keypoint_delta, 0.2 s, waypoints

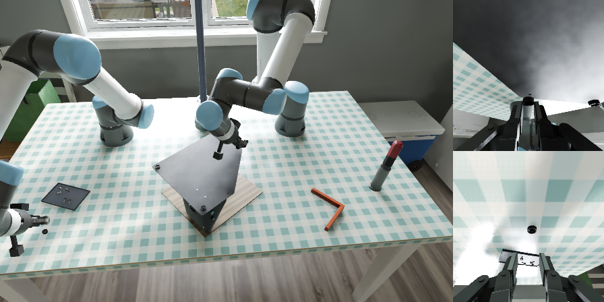R -611 807 541, -6 81 58, -99 -1 -10, 33. L 46 705 819, 34 81 49, -82 0 57, 16. Camera 1638, 1 67 74, 100 -1 0

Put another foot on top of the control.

R500500500 L500501500506500496494500504
